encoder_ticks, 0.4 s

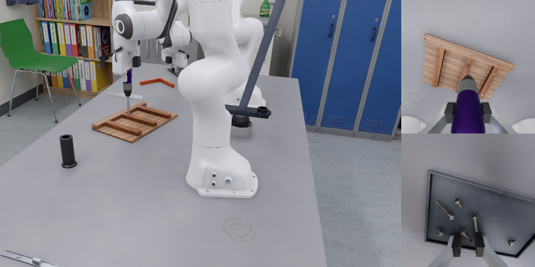R joints -35 33 -7 126 10 21 -103, 458 -724 17, 0 0 -100, -80 60 0, 19. L joints 25 10 17 129 -4 42 45, 458 7 188, -2 1 -100, 1 -100 -1, 35. Camera -71 1325 632, 15 -89 -44, -98 -19 5
1653,2425,1974,3487,2161,2285,877,19,2329,2163,2240,3519,2003,2529,2555,35

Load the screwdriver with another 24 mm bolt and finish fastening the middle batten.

1653,2425,1974,3487,2161,2285,877,14,2330,2166,2239,3524,2000,2517,2555,0
